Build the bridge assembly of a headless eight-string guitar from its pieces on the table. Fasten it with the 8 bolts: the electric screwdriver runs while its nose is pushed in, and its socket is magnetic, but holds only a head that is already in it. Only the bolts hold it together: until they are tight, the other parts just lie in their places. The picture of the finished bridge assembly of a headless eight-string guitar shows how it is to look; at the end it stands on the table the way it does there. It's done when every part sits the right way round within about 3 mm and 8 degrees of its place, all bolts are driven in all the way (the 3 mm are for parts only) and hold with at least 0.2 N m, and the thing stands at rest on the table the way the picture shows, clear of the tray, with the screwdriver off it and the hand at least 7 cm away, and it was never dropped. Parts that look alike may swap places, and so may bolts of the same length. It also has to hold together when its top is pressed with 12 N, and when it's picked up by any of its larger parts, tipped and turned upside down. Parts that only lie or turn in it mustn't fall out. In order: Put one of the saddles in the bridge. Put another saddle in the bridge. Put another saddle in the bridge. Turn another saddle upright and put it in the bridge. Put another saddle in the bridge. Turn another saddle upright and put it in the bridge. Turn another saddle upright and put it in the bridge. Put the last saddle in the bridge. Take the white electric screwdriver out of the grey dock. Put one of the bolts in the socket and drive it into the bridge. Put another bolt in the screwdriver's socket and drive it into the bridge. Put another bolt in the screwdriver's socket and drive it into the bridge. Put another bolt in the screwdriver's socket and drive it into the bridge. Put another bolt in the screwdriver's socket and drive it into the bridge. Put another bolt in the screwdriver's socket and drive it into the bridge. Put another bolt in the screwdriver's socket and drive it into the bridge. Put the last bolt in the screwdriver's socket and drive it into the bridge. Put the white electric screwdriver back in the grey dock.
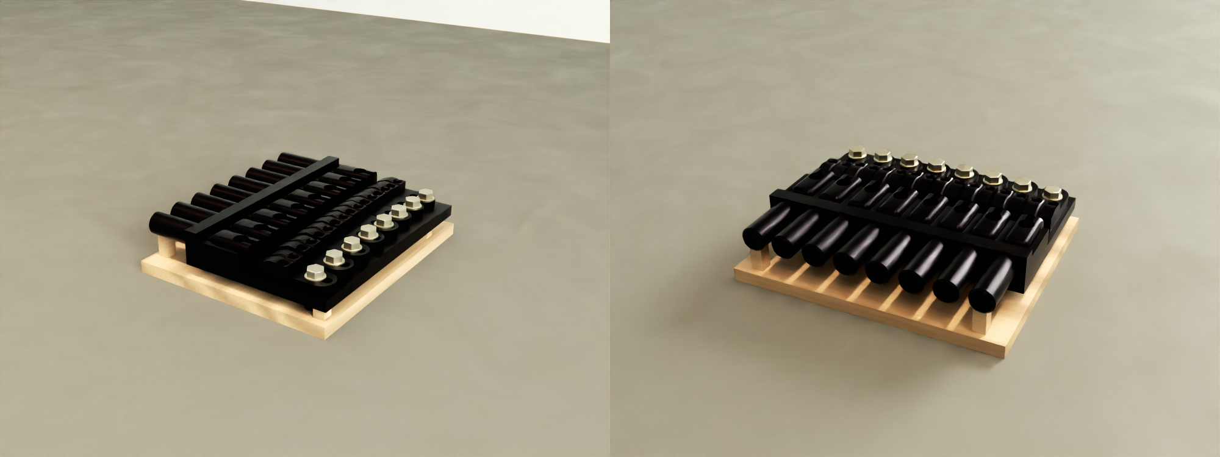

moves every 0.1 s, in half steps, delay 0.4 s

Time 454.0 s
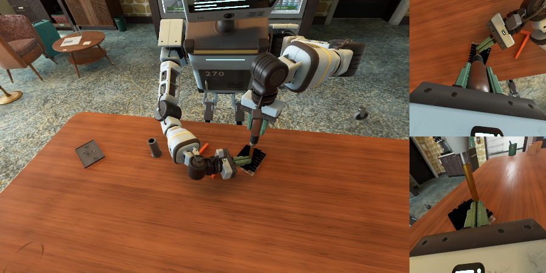C548 R535662362594521528529500404003e449643415 L535620361500600500417500556034e602578397

hold
hold
hold
hold
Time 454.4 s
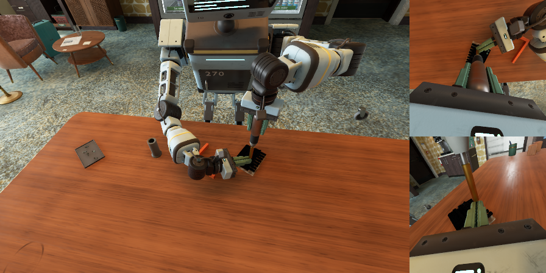C548 R535662362594521528528500404003e449643415 L535620361500600500412500548034e602578397

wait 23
L500494500
hold
L499494502
hold
hold
hold
hold
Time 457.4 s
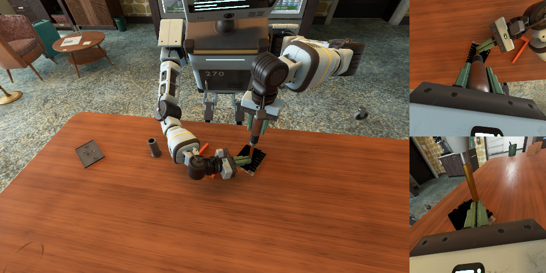C548 R535662362594521528528500404003e449643415 L535620361500600500412500548034e602578397

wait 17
R500504500500500500515
R500504500500500500508
hold
hold
R496498500
R484496501499500502500
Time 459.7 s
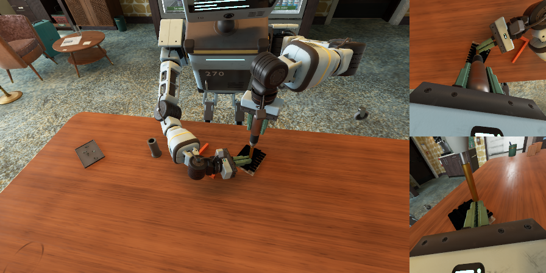C548 R535663362594521528528500404017e449643415 L535620361500600500412499548034e602578397

R463492502503500504504
R437486505506502505500
R416480508514504509500 L498498504
R403478513526508515497e410484516 L494500513
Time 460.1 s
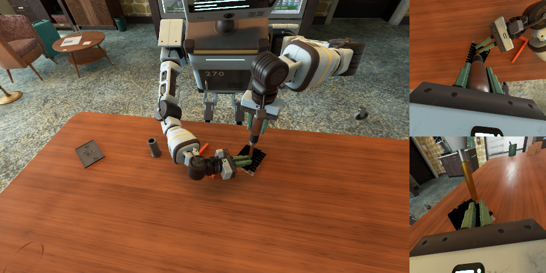C548 R534662362594521528529500404011e448643415 L535620361500600501412499548034e602578397

R402476515540512524500 L484502528
R404476514549516532500 L476508546
R412478513554520535500 L471518555
R414478512558524537500 L474528550
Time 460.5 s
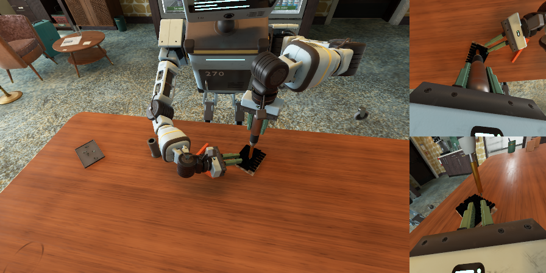C548 R520659363593524527526508404015e432642418 L535620362500600500412499548034e602578397

R413482514559528540500 L481534535
R414480512557530539500 L489534519e501508498
R412480511557534539500 L495526506
R414480512555536538500 L499518502
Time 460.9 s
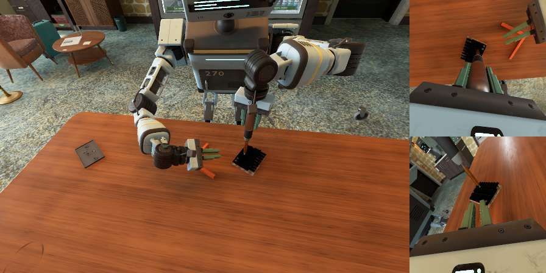C548 R500654366590536526506547412012e415633421 L529623371500600500412500548034e602579396

R413480514553538537500 L500512500
R413482514551540536500 L500510500
R413482514549542537500 L500506500
R413480514549546537500
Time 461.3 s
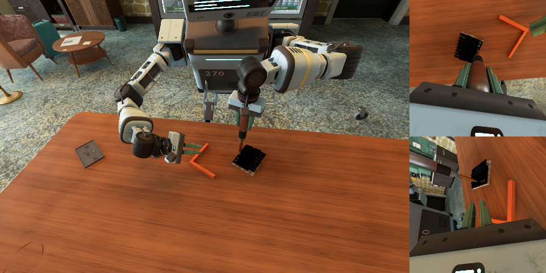C548 R481650368583551524470575442012e402623426 L527630375500600500412500548034e601581396

R411480515547548536500
R411484515545550535500
R410488512542552533500e473458529
R410494512540554533500
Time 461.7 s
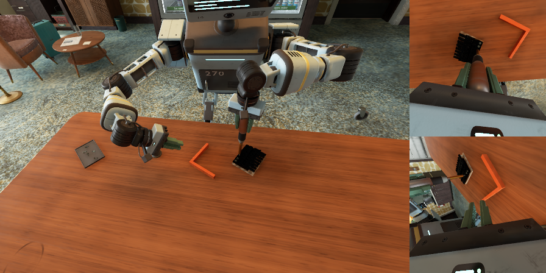C548 R462646371574564521437576486012e393613432 L527632375500600500412499548034e602582395

R410498512537554534500
R410504512537556534500
R410506512533560532500
R410510512532562531500
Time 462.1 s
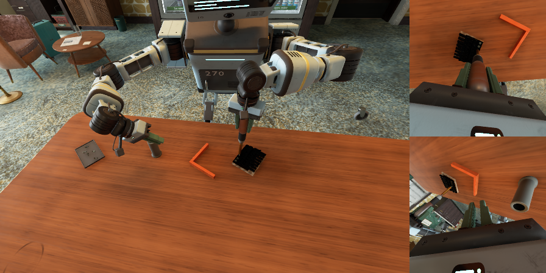C548 R443643373563576517424555535012e387605439 L527632375500600500412499548034e602581395

R408514511529562532500
R410520512525562530500
R411522510522564528500 L500498500499500502500
R410526512522566528500
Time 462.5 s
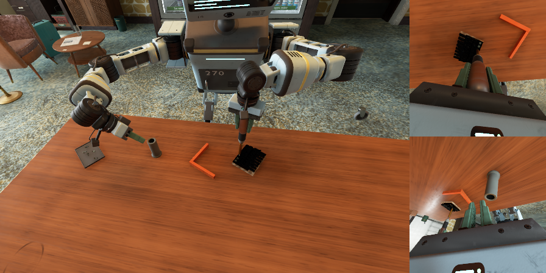C548 R426644375552584515436527572012e384601443 L527632375500600501412499548034e602581395

R412528513519568529500
R411528510516568528500
R411528510512568526500e490494520
R411528510510570525500
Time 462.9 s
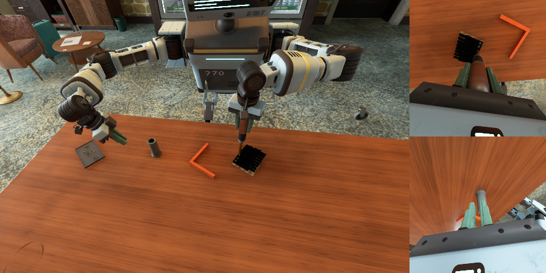C548 R406647377538592510474500597012e380600449 L527632375499600500412499548034e602581395

R410528512507570526500
R410528512504570524500
R409532514502566523500
R406538515499560520500
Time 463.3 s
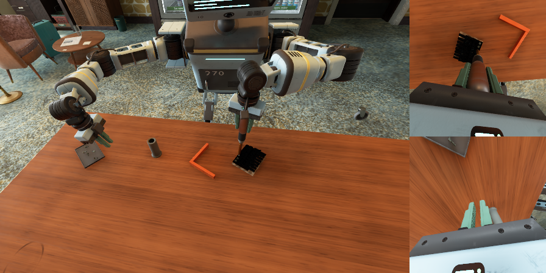C548 R387654380523597507526487596012e378599453 L527632375499600500412499548034e602582395

R412546511497548514500
R424556510497532510500
R444556506499518506500
R469550505
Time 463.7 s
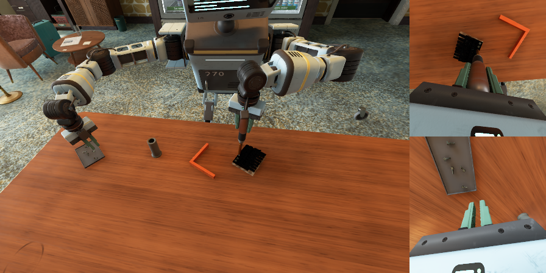C548 R365661382506600502575494566012e377601457 L527632375499600500412499548034e602582395

R488538501
R497528501
R500520500
R502514501
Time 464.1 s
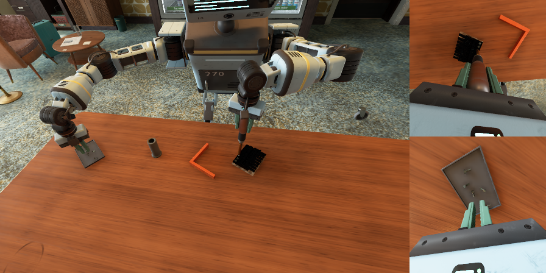C548 R350672384500600500588500548012e378605455 L527632375499600500412499548034e602582395

R502510501
R500506500
R500504500
hold
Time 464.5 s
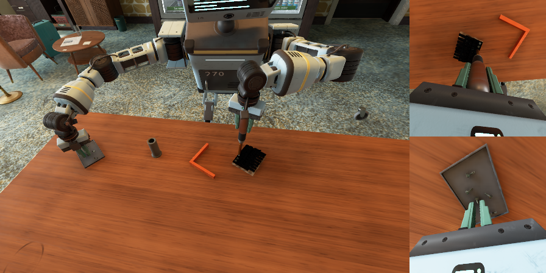C548 R349678384500600500588500548012e378607454 L527632375499600500412499548034e602582395

hold
hold
hold
hold
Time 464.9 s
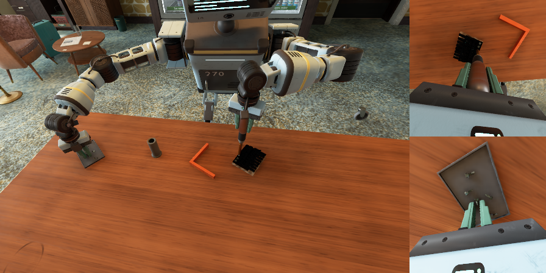C548 R350679384500600500588500548012e378607454 L527632375499600500412499548034e602582395

hold
hold
hold
hold
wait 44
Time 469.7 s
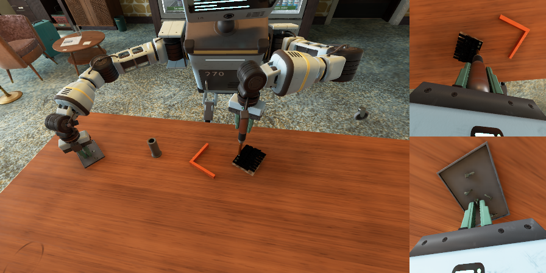C548 R350679384500600500588500548012e378607454 L527632375499600500412499548034e602582395

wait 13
R500500500500500500488
hold
L500500500
L500502500
L502502501
L502502501
hold
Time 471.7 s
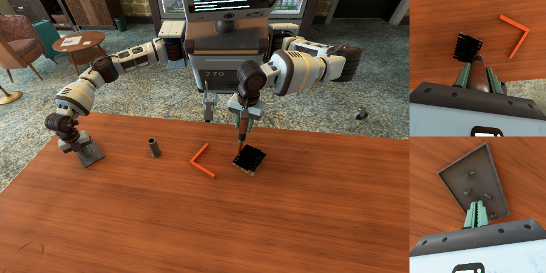C548 R350679384500600500588500548003e378607454 L527632375499600500412499548034e602582395

L500500500500510500500
L500498500500526500500
L500498500500534500500
L500500500500536500500
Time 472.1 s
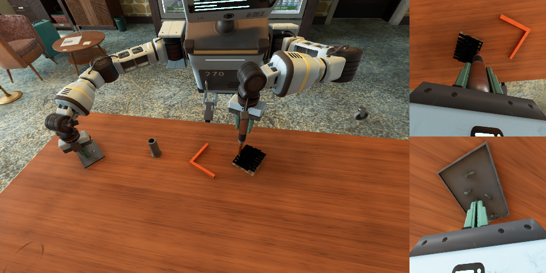C548 R350679384500600500588500548003e378607454 L527633375499600500412499548034e602582395

L498500499500538500500
L498500499500538500500
L500500500500538500500
L502502501500538500500e502498501
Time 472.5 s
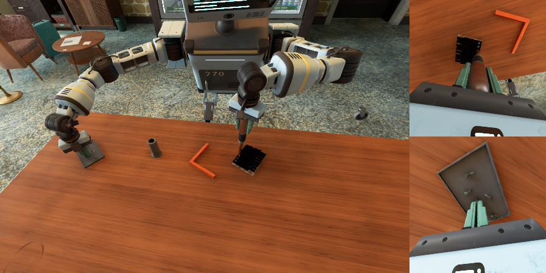C548 R350679384500600500588500548003e378607454 L527633375499600500425499566034e602584395

L502502501500536500500
L502502501500536500500
L500502500501528498500
hold
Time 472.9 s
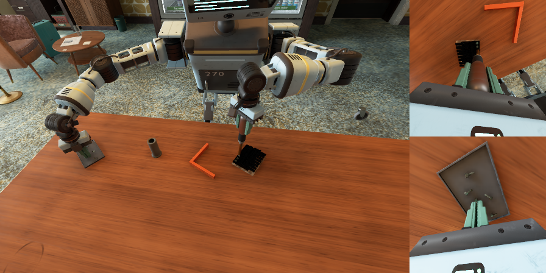C548 R350679384500600500588500548003e378607454 L527633375499600500447499585034e602584395

hold
hold
hold
hold
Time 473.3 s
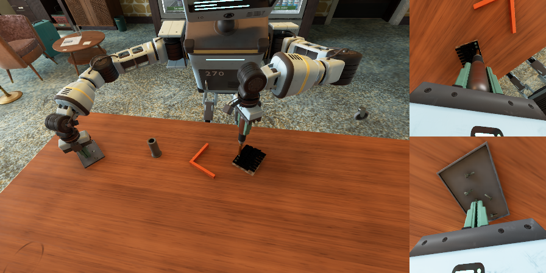C548 R350679384500600500588500548003e378607454 L527633375499600501464499593034e602585395

hold
hold
L502502501500500500500
hold
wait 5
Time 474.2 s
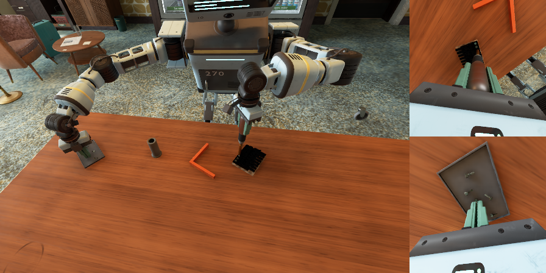C548 R350679384500600500588500548003e378607454 L527633375499600500464499593034e602585395

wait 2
L500500500
L500496500
hold
L501498498
hold
L500498500500498500500
L498498499500486500500
L498498499500472500500
L500498500500464500500
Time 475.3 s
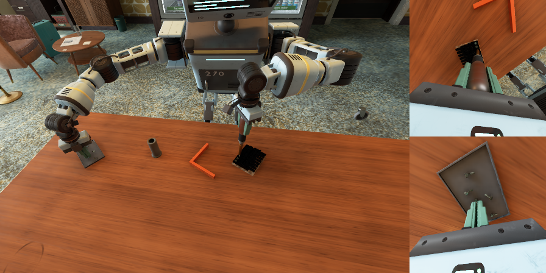C548 R350679384500600500588500548003e378607454 L527633375499600501464499593034e602585395

L502500501500462500500
L501500503500462500500
L501498503500462500500
L499498502500464500500
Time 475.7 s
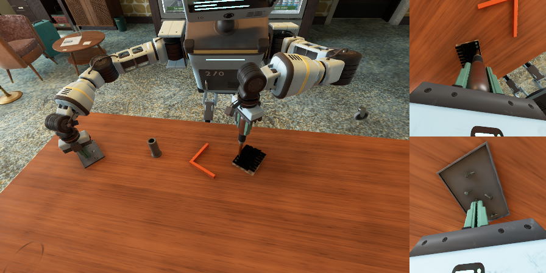C548 R350679384500600500588500548003e378607454 L527633375499600501448499585034e602584395

L500500500500464500500
L498500499500464500500
L500498500500464500500
L500498500500476500500e499490502
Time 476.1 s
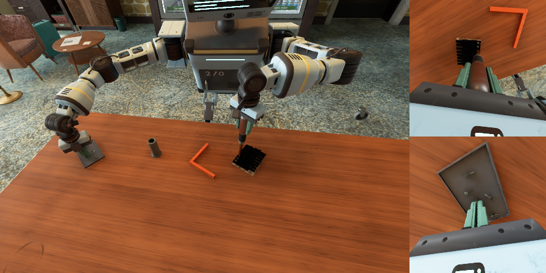C548 R350679384500600500588500548003e378607454 L527633375499600500426499568034e602584395

hold
hold
hold
hold
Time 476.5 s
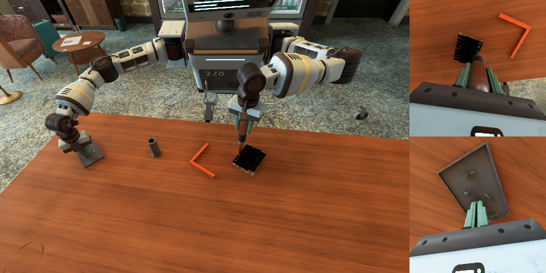C548 R350679384500600500588500548003e378607454 L527634375499600500412499548034e602583395

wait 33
R500498500
R500492500 L500500500
R502480501 L500504500
R509460500500498500500 L499506502
R521442497501494498500 L499506502
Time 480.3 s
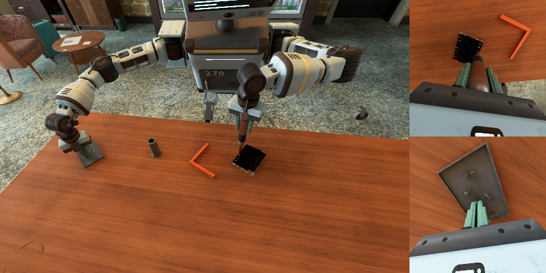C548 R350679384500600500588500548003e378607454 L527634375499600500412499548034e602582395

R546432493500482496500 L500508500
R569434491497466492500 L500508500
R583446489497450488500 L500510500
R588460489496440485500e498484504 L500512500
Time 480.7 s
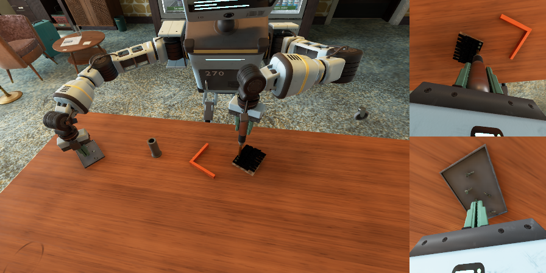C548 R351673384500600500587500549003e377604456 L527635375499600500412499548034e602583395

R588468487493434483500
R590472488489432481500
R588474487487430480500
R587472486486430482500 L500510500
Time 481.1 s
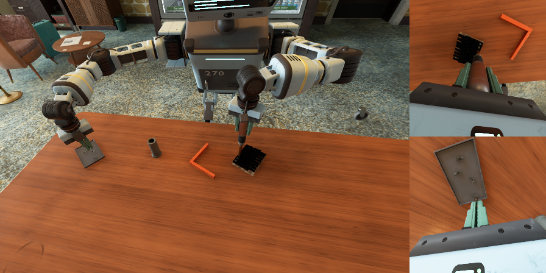C548 R366660383507600499569496572003e376600459 L527636375499600500412499548034e602583395

R589472485484432483500
R588474487479432483500
R588472489477432482500
R588474487477434484500e504494487 L500510500
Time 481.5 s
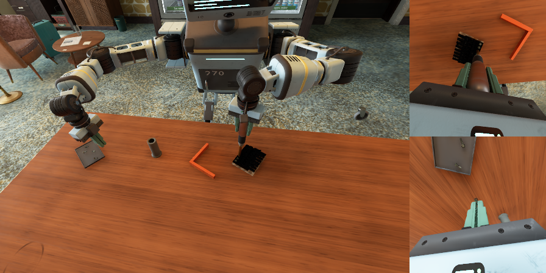C548 R383655381519598498531496595003e376599459 L527636375499600500412499548034e602584395

R588478487474434485500
R588480487470434483500
R588484487468436483500
R590490488468438484500 L500510500
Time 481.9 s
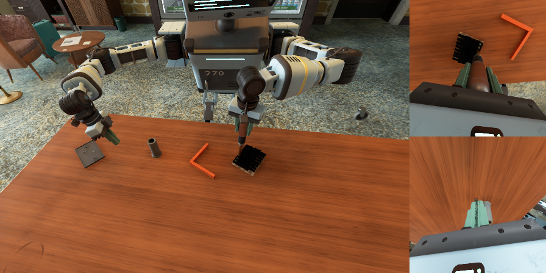C548 R404648378533594497475512596003e377599456 L527636375499600500412499548034e602584395

R590494488465438485500 L500510500
R591496486463440484500 L500510500
R589502485460440485500 L500510500
R589506485458442486500
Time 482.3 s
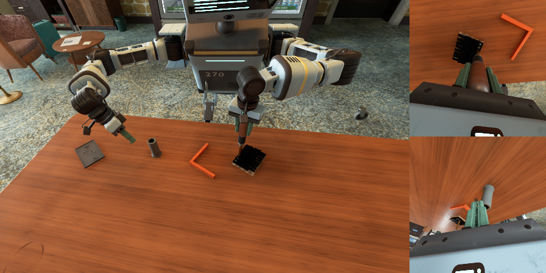C548 R423644375546589496436536568003e379600452 L527636375499600500412499548034e602585395

R591512486456444485500e518520473 L500510500
R588518487456446485500
R588522487452446485500 L500510500
R586526488452448485500 L500512500
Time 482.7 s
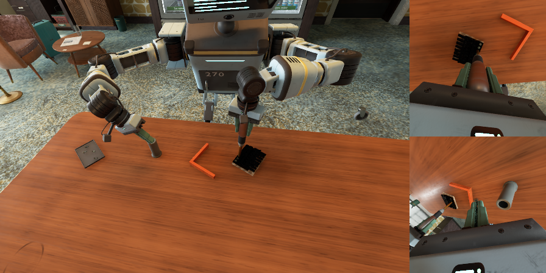C548 R443644373557582495420557521003e382605446 L527637375499600500412499548034e602585395

R584522487449448486500
R586524488446450487500 L499510502
R586524488446454487500e529538472
R586524488444454486500
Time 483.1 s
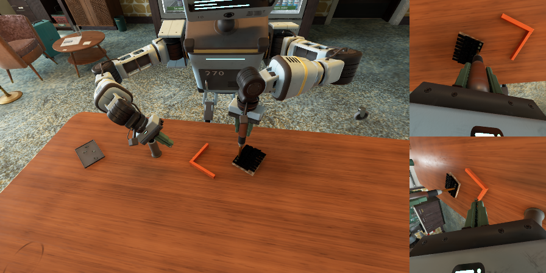C548 R462648371568573494429563469003e387611439 L527637375499600500412499548034e602584395

R584524487443456486500 L500510500
R586524488443460488500
R590526488447464490500
R595526488452470490500
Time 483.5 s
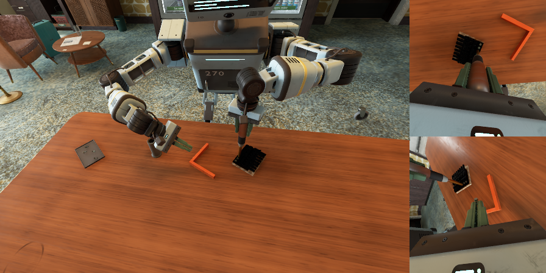C548 R481653368577564494455547425003e394620433 L527637375499600500412500548034e602585395

R597530487464480492500
R597532487476488495500
R597532487e568518464
R592532489496498498500
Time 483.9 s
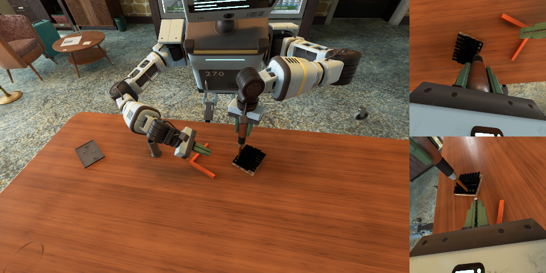C548 R500658366584554494484514402003e405631427 L527637375499600500412500548034e602585395

R576528490500500500500
R556528494
R533522496
R518522500
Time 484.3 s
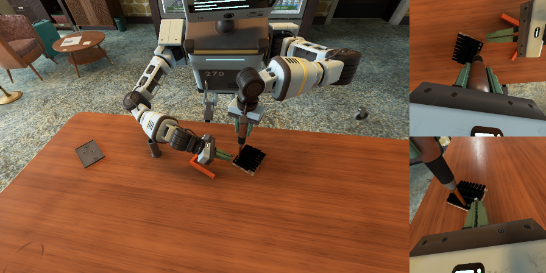C548 R521665364587550493492500400003e419636420 L527637375499600500412500548034e602584395

R507518499
R505512498
R501508498
hold
